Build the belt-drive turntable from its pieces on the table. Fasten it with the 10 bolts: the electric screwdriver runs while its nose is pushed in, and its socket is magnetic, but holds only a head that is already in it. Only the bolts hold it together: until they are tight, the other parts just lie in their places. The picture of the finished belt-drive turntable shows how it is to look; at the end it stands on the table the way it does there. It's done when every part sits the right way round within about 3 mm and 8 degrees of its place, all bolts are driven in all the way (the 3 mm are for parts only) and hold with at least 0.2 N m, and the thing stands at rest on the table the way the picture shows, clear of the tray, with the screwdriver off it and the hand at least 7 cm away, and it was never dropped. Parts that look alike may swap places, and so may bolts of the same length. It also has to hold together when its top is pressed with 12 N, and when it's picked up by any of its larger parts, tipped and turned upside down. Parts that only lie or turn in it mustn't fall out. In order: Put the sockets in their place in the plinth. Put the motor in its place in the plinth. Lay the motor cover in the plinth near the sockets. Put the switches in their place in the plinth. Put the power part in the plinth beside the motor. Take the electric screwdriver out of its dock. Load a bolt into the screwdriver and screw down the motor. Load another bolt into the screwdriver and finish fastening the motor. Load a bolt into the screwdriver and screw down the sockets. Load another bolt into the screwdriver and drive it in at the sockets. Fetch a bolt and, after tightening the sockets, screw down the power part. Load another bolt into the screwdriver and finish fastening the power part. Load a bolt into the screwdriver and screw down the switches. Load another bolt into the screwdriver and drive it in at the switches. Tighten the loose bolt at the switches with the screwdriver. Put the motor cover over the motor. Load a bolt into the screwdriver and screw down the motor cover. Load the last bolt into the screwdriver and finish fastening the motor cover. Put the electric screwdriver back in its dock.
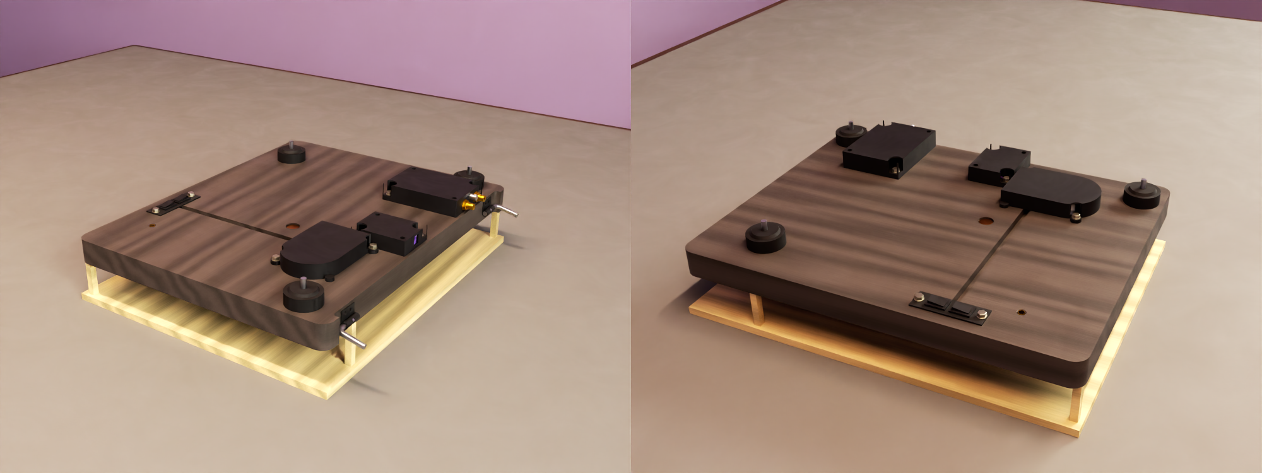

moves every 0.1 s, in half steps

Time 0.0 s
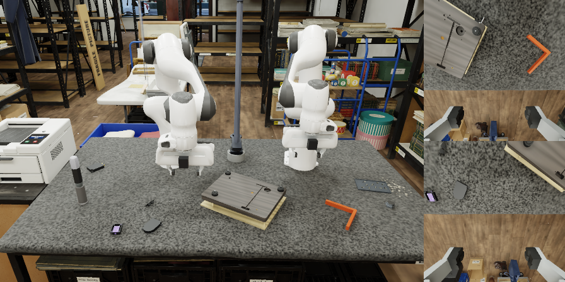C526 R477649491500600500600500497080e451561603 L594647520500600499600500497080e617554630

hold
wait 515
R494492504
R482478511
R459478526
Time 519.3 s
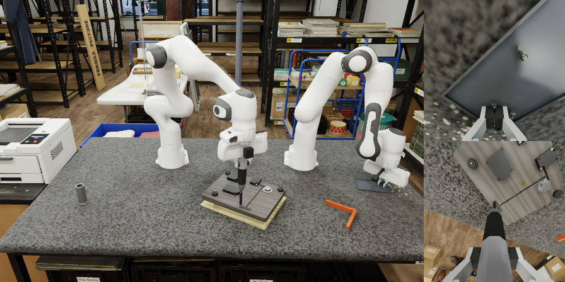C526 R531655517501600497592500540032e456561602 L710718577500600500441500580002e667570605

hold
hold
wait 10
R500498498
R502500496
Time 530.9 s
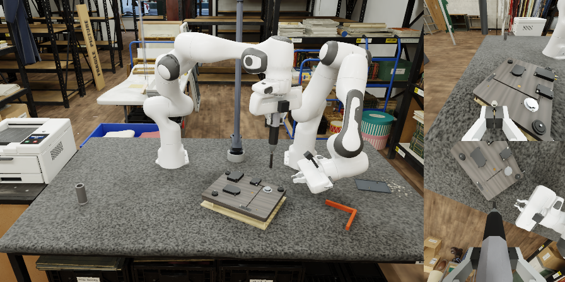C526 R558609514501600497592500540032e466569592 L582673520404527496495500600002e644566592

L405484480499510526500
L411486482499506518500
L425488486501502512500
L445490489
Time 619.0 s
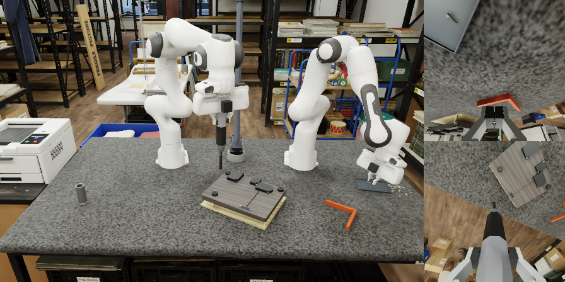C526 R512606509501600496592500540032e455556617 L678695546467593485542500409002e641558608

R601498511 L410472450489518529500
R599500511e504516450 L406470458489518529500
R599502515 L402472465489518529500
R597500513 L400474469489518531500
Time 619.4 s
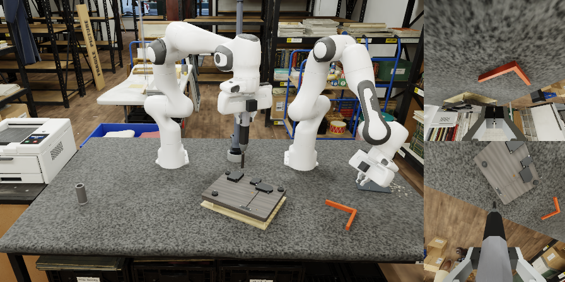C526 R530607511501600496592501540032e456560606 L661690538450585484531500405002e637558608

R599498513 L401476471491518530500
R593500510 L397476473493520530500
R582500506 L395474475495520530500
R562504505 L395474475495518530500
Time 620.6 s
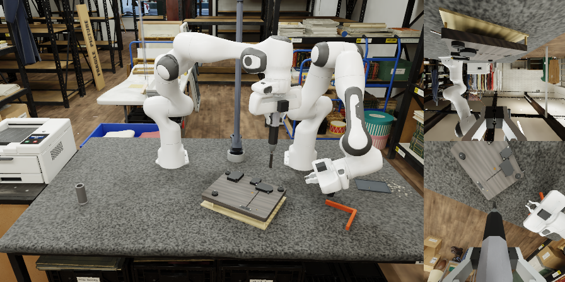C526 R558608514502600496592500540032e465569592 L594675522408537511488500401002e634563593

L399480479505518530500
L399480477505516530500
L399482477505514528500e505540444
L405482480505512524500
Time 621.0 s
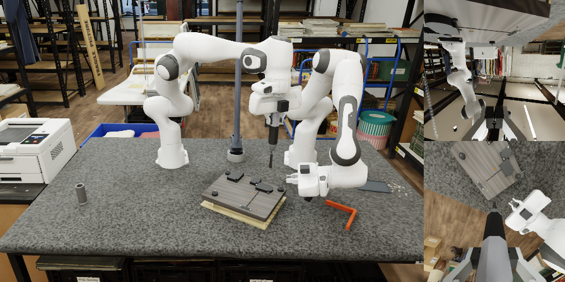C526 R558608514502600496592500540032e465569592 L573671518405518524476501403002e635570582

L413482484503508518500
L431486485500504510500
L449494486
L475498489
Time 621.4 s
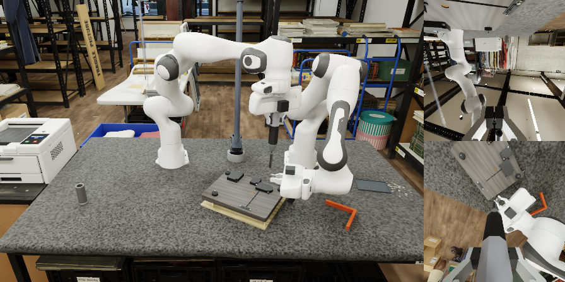C526 R558608514502600496592500540032e465569592 L558668515405510529471500404002e633574577

L490500494
hold
L500500500
hold
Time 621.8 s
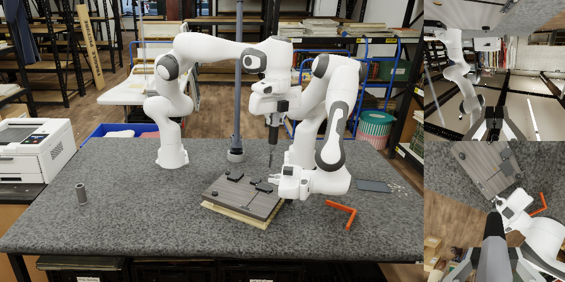C526 R558608514502600496592500540032e465569592 L557668515405510529471500404002e632574576

hold
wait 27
R500506502
R500518502
R500524502
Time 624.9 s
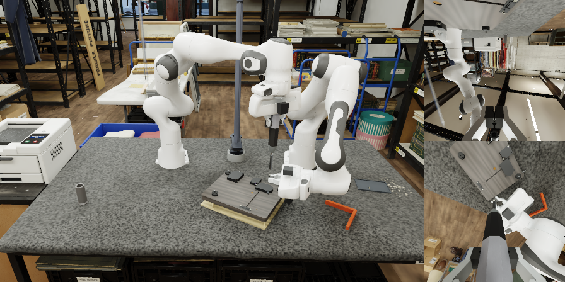C526 R558611514501600497592500540032e465569592 L557668514405509528471500404002e632574576

R500520502
R500512502
R500510502
R500510500
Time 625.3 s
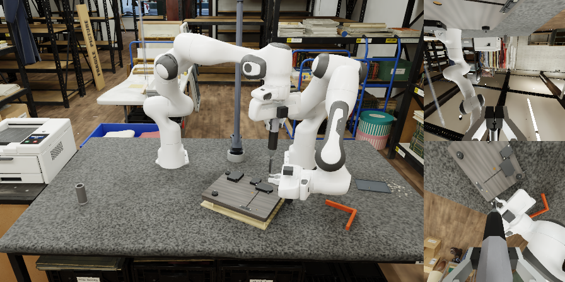C526 R558614515502600496592500540032e464568593 L557668514405509528471500404002e632574576

R500508498 L500498500
R498506498
R498504500
R500506500
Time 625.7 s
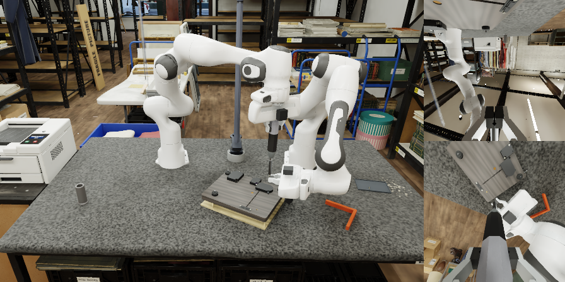C526 R558616514502600496592500540032e464568593 L557668515405509528471500404002e632574576

R502510500
R500512500
R500514500
R500516500
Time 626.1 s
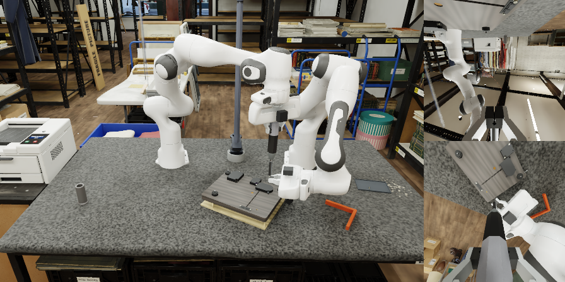C526 R558618514502600496592500540032e464568592 L557668515405510528471500404002e632574576

R500518500
hold
R500510502
hold
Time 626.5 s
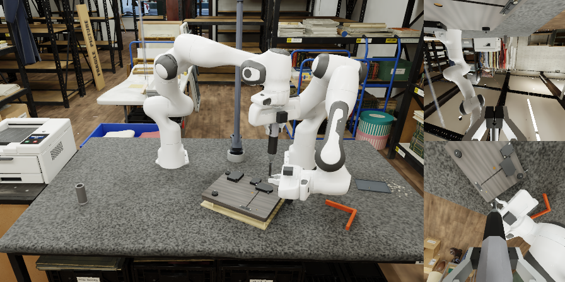C526 R558619515502600496592500540032e464568593 L557669515405510528471500404002e632574576

hold
R498506500
R498498498
R498496498
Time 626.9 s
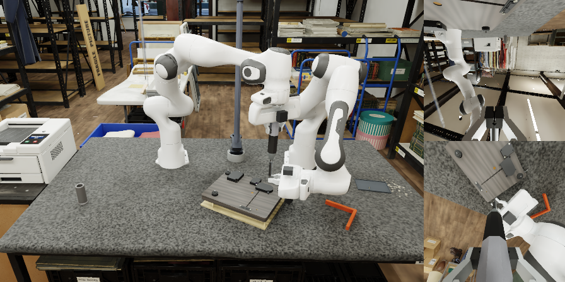C526 R558618514502600496592500540032e464568593 L557668515405510528471500404002e632574576

R500502500
hold
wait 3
L500498500502500500507
hold
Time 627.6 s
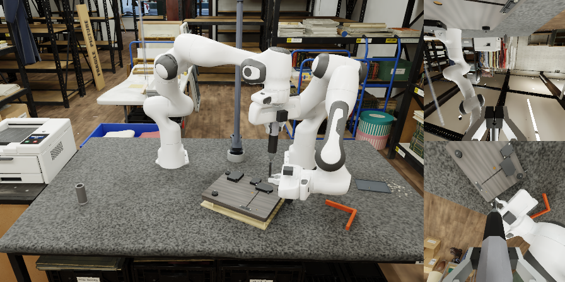C526 R558618514502600496592500540032e464568593 L557668514405510529471500404002e632574576

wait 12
R498506500
R498508500
R498512500
R500516500
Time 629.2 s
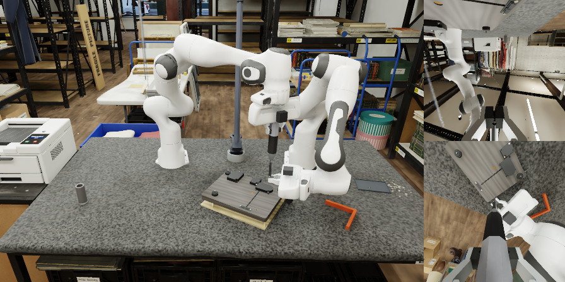C526 R558618514502600496592500540032e464568593 L557668514405510529471500404003e632574576

R500516500 L500498500500500502507
hold
hold
R498510500
R498504502
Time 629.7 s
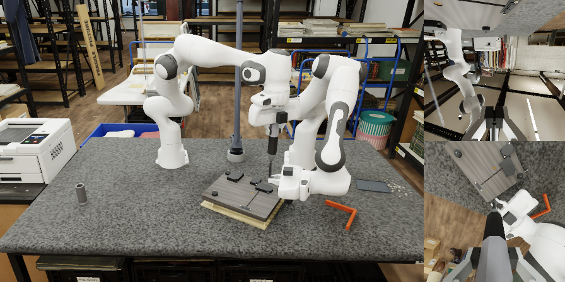C526 R558619514502600496592500540032e464568593 L557669515405509528471500404002e632575576

R500496502
R500492502
hold
hold
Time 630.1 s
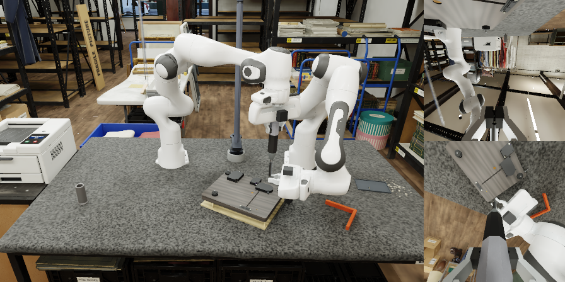C526 R558617515502600496592500540032e464568593 L557668515405509529471500404002e632574576

hold
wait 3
R500496500
R500490498
R500480498
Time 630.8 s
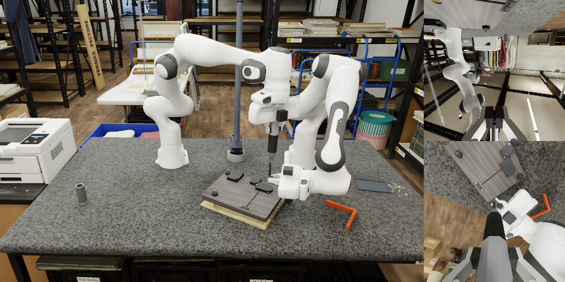C526 R558617514502600496592500540032e464568593 L557668514405509529471500404002e632574576

R500472500
R502468500
R502470500
R502472498
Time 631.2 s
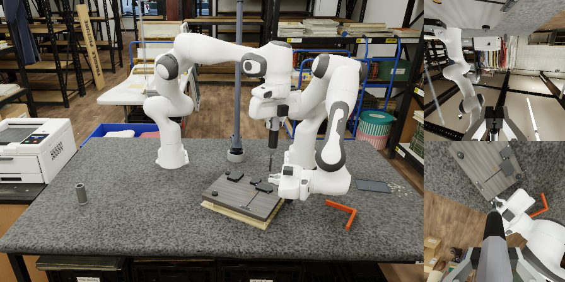C526 R558612514502600497592500540032e465569592 L557668514405509529471500404002e633574576

R500474500
R502482500
hold
hold
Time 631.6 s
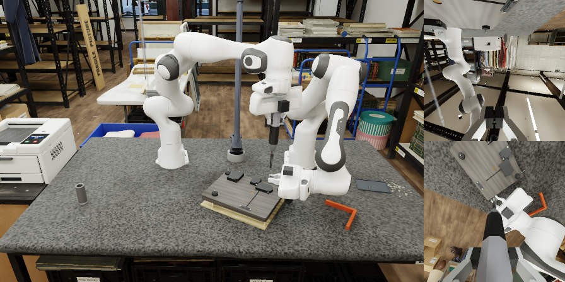C526 R558609514501600497592500540032e466569592 L557668514405509529471500404002e633574576

hold
R500496500
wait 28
R500500500
R500510500e494502494
R502518500
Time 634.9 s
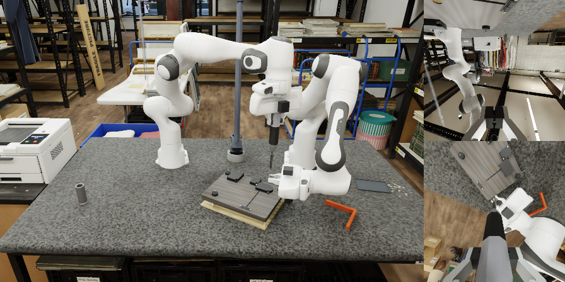C526 R558609514502600496592500540032e465569592 L557668514405509529471500404002e633574576

R500522500
R500518500
R498514498
R498512500
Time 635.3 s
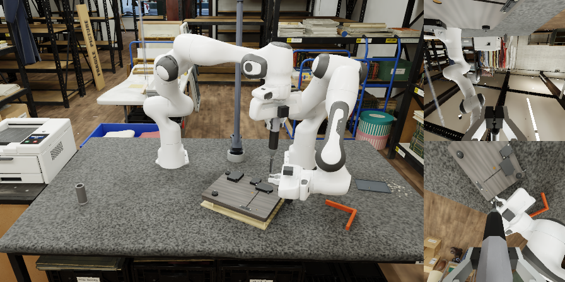C526 R558614514502600496592500540032e465569591 L557668514405509529471500404002e633574576

R500510502
R502506500
R500504500
R500504500
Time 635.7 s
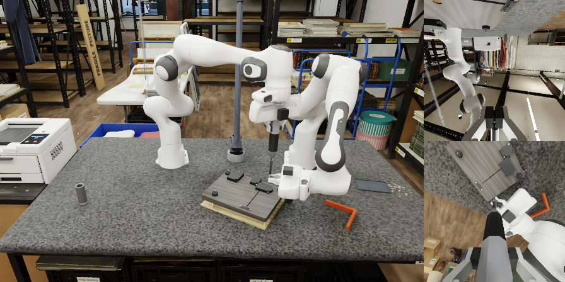C526 R558616514502600496592500540032e464569591 L557668514405509529471500404002e633574576

R500502500
R500502500
R500504500
R500506502
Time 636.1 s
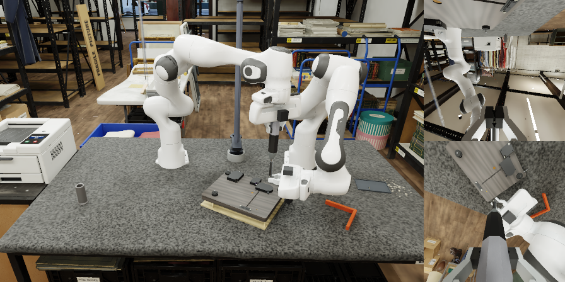C526 R558617514502600497592500540032e464569591 L557668514405509529471500404002e633574576

R502508500
R502512500
R502514500
R500514500
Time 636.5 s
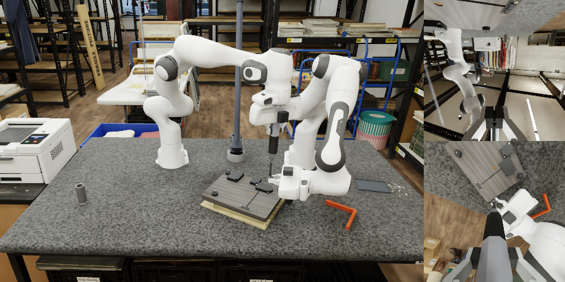C526 R559618514501600496592500540032e464569591 L557669515405509528471500404002e633575576

hold
R500510500
hold
R500508500
R500500500
R500496500
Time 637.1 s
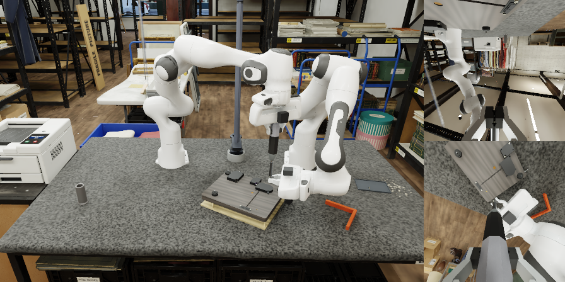C526 R559618514501600496592500540032e464569591 L557669515405509529471500404002e633575576

R500498500
hold
hold
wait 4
R500508500
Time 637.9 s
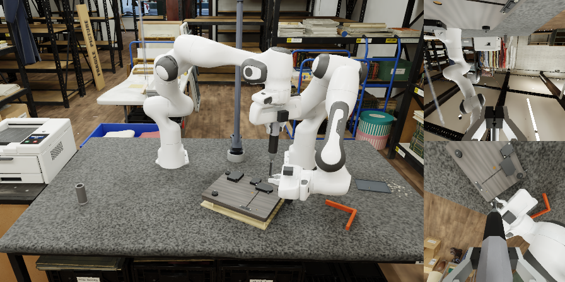C526 R558617514501600496592500540032e464569591 L557668514405509529471500404002e633575576

R500514500
R500518500
R500518500
hold
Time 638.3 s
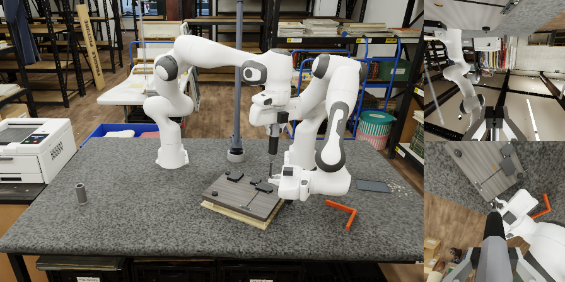C526 R559619514501600496592500540032e464569591 L557669514405509528471500404002e633575576

hold
hold
R500508500
R500500500
R500496500
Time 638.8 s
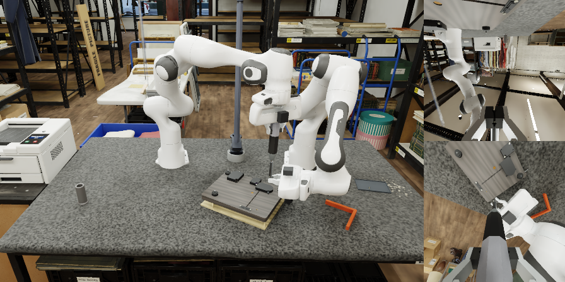C526 R559618514501600496592500540032e464569591 L557668515405509529471500404002e632575576

R500498500
hold
hold
hold
hold
L500498500500500500504
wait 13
R500500500
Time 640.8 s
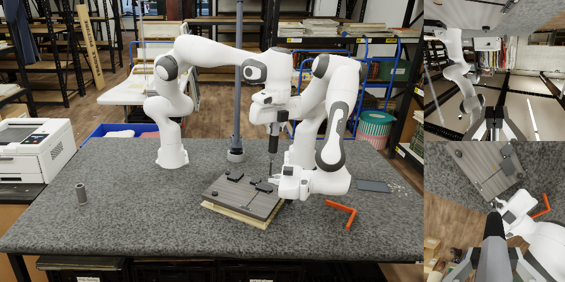C526 R559617514501600496592500540032e464569591 L557668514405509529471500404002e632574576

R498494502
R498486502
R500476500
R500468498
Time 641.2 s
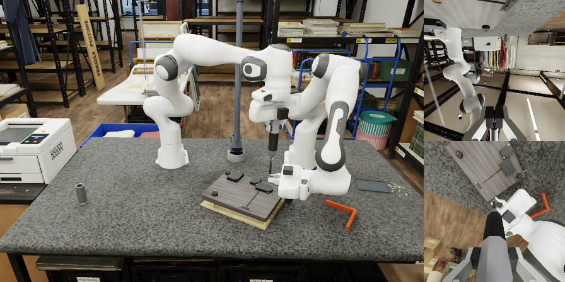C526 R558614514502600497592500540032e464569592 L557668514405509529471500404002e632574576

R500468500
R498470500 L500502500
R498472502
R498478500
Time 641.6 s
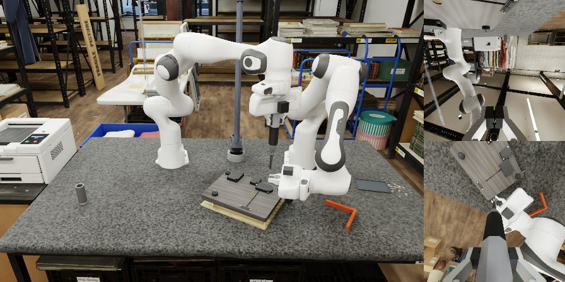C526 R558609514502600496592500540032e465569592 L557668514405509529471500404002e632574576

R500488500
hold
hold
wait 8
L506502504
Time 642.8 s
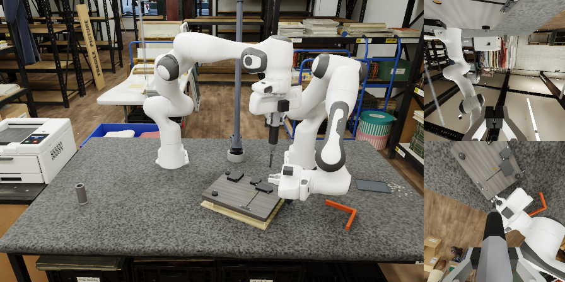C526 R558608514502600496592500540032e465569592 L557668514405509529471500404002e632574576

L525506511500500498500
L549510520498496496500
L572514533495492488500
L586518544495488482500
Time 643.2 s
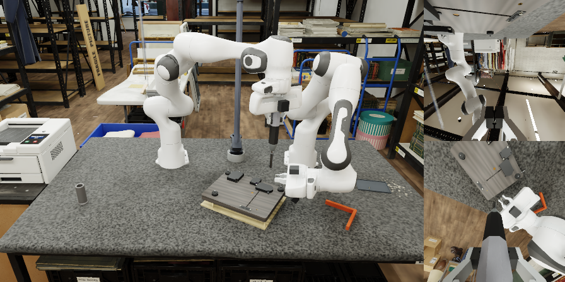C526 R558608514502600497592500540032e465569592 L566670519404513525474500403002e634571580

L596516544495486476500
L596514544497484472500
L596512542497482470500
L594512542496482468500
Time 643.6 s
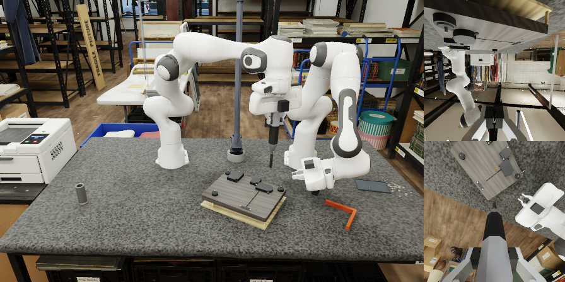C526 R558608514502600497592500540032e465569592 L584673527405528515485500401002e633562595

L594514542496482468500
L596514542498482468500
L598516539501482470500
L598514537501482470500
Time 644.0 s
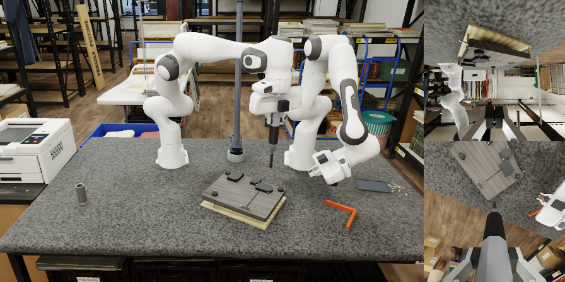C526 R558608514502600497592500540032e465569592 L606676537414551499501500400002e629557609

L598518537502482468500
L596520538502482468500
L596524536504482468500
L598524531505482470500
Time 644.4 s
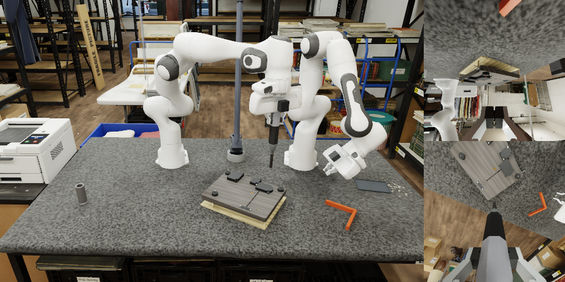C526 R558608514502600497592500540032e465569592 L624680544425566490513500401002e627555619

L600522531507480470500
L604520531506480468500
L603522529508480468500
L601524527511482469500
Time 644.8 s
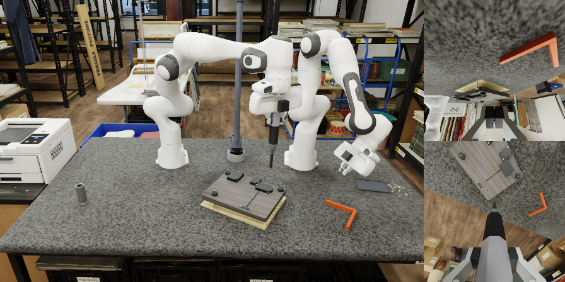C526 R558608514502600496592500540032e465569592 L645684551443580484527500404002e627554623

L599524529511480469500
L602524531511480469500
L602524531513480469500
L602524533513480471500
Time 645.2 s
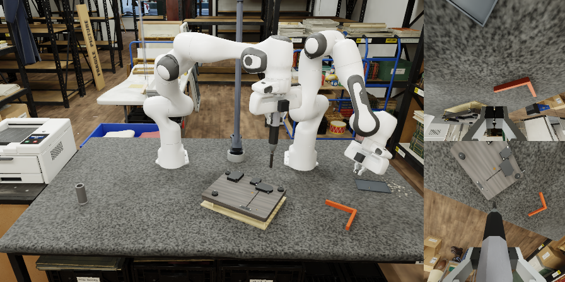C526 R558608514502600496592500540032e465569592 L669690558465592485542501409002e631555621

L600524539515480471500
L598524545515480471500
L596524550515482471500
L595526552517482473500
